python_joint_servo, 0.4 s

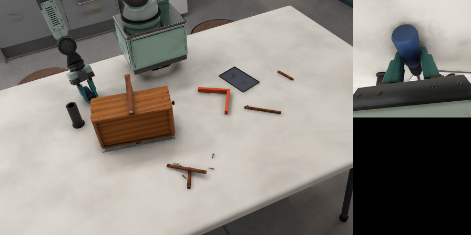R joints 115 62 26 131 -12 -1 -101, 95 -325 20, 41 10 -91, -23 97 0, 35. Camera 1240 -337 920, -67 22 -70, 39 92 -8
arm.servo_j([1.999, 1.083, 0.455, 2.294, -0.206, -0.011, -1.770])
arm.gripper.move(0.035)

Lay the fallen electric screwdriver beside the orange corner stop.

arm.servo_j([1.998, 1.083, 0.455, 2.293, -0.205, -0.008, -1.770])
arm.gripper.move(0.000)
